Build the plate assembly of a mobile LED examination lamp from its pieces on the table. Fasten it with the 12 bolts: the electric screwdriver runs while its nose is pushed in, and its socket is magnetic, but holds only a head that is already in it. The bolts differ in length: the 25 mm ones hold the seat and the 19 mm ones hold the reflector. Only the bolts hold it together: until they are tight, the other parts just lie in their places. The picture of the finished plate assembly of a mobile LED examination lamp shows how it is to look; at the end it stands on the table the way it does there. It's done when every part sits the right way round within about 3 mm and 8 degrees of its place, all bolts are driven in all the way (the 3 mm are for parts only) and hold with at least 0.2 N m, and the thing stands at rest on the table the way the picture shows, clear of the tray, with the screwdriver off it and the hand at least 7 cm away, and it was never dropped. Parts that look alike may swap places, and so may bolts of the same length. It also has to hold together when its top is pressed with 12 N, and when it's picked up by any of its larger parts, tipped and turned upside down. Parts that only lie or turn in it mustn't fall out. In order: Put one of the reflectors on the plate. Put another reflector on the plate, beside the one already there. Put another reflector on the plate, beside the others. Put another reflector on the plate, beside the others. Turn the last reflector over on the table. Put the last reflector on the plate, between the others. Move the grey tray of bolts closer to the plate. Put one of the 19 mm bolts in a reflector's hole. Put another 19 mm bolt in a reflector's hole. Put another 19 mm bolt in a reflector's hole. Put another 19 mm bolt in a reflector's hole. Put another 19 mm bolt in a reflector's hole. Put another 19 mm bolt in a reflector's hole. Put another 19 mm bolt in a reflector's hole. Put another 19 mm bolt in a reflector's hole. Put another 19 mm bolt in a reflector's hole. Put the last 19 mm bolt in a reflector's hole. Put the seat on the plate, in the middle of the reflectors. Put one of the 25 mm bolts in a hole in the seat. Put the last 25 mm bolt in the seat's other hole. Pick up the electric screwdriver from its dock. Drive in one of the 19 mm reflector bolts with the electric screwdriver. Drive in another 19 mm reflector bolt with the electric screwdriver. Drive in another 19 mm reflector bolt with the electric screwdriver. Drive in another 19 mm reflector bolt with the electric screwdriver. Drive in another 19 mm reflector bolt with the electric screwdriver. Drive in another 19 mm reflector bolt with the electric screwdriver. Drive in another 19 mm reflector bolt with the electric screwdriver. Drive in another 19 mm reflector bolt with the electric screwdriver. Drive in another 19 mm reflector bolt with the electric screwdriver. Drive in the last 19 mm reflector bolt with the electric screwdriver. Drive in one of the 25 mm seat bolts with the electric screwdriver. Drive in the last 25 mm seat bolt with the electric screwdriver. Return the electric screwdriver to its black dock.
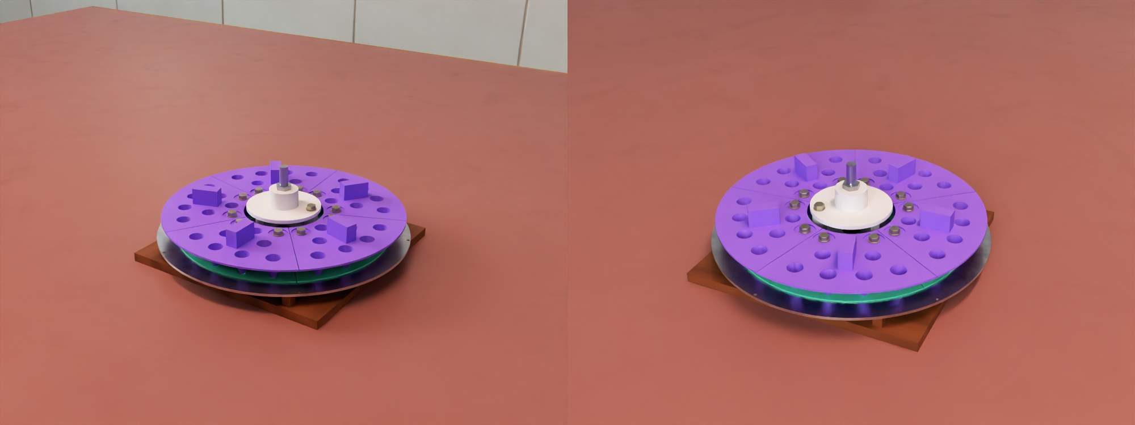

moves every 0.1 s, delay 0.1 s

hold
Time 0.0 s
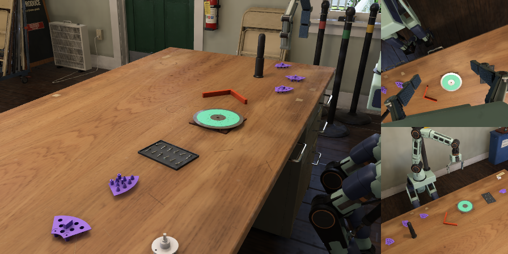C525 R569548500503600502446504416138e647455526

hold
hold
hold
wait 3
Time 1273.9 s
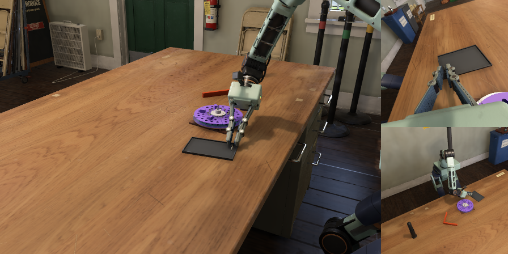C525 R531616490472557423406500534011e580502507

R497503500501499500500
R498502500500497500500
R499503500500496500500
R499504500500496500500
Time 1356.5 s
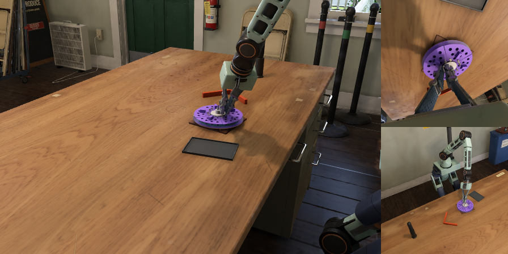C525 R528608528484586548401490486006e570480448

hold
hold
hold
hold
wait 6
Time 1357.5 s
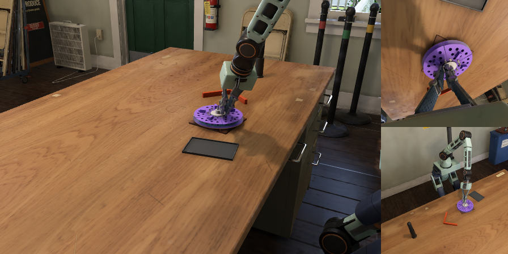C525 R528608528484586548401490486006e570480448

hold
hold
hold
hold
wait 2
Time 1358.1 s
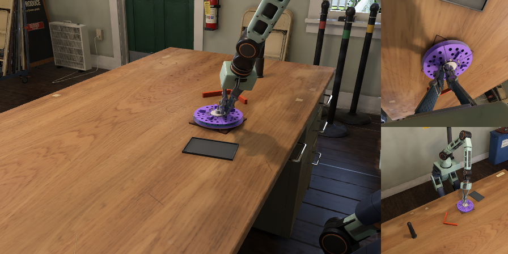C525 R528608528484586548401490486006e570480448

hold
hold
hold
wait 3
R500500500500500500505
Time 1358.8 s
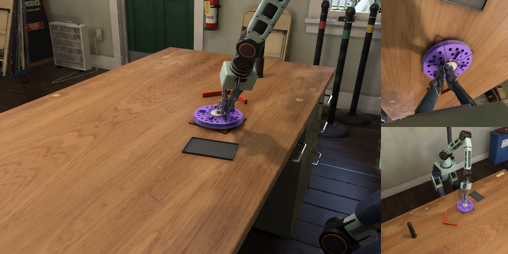C525 R528608528484586548401490486006e570480448

hold
hold
hold
hold
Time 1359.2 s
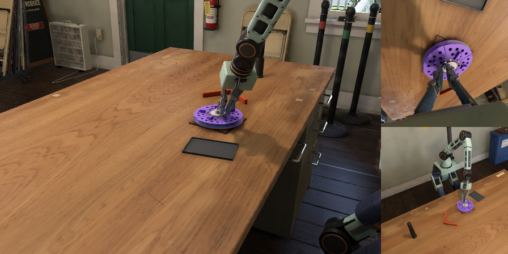C525 R528608528484586548401490486011e570480448

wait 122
R500499500
R500497500
R500492500
R500487500
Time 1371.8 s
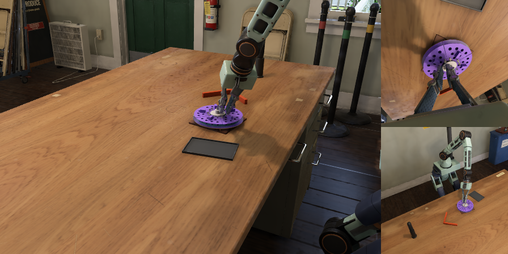C525 R528606528484586548401490487011e571479447

R500483500
R500482501
R500483501
R500488500
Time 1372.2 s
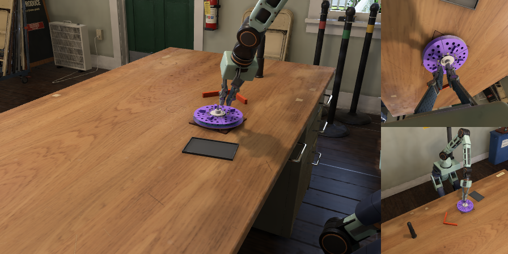C525 R528598528484586548401490486011e575474446

R500493500
R500497500
hold
hold
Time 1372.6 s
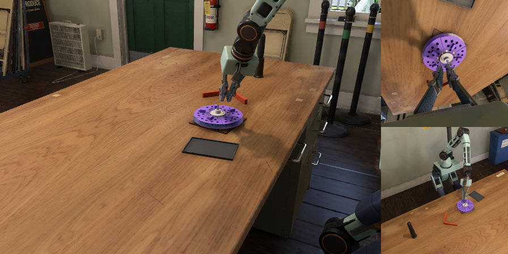C525 R528597528484586548401490486011e576473446

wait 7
B500497500
B500492500
B499486500
B499480500
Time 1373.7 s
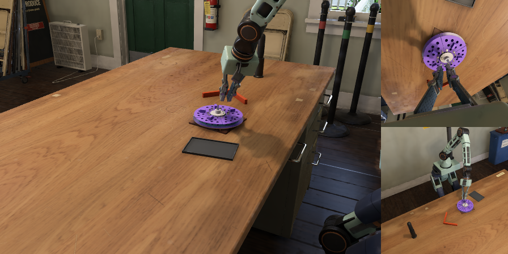C525 R529597530484586548401490486011e578473449

B499475500
B499471500
B499468500
B499466500
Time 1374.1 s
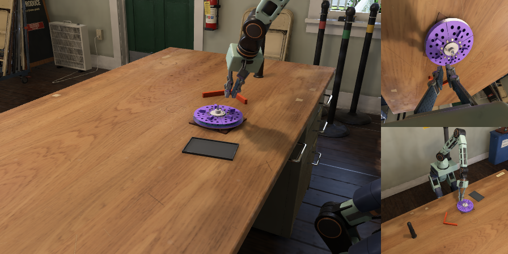C525 R534597540484586548401490486011e584473459

B499465500
B499465500
B499466500
B499468500
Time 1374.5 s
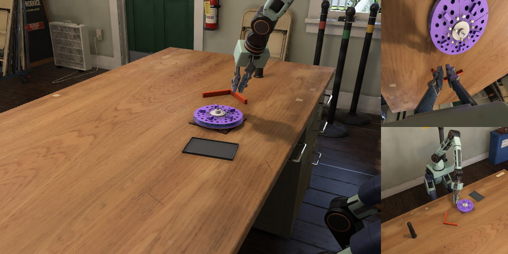C525 R543597555484586548401490486011e591473473

B499470500
B499474500
B499478500
B499484500
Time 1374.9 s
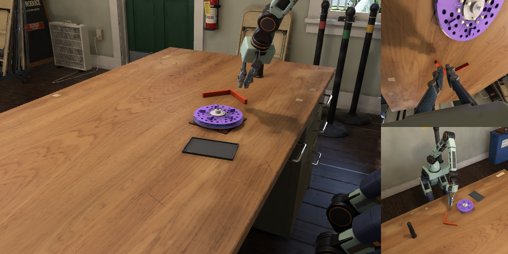C525 R548597564484586548401490486011e597473483

B499489500
B500495500
B501497500
B502494500
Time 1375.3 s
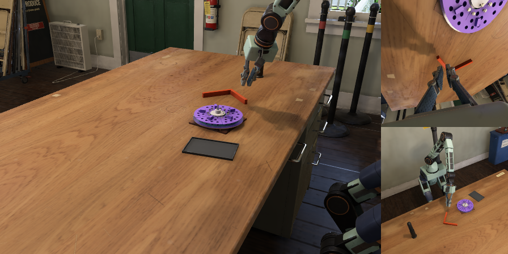C525 R550597568484586548401490486011e599473486

B503488500
B504481499
B506476499
B507472500
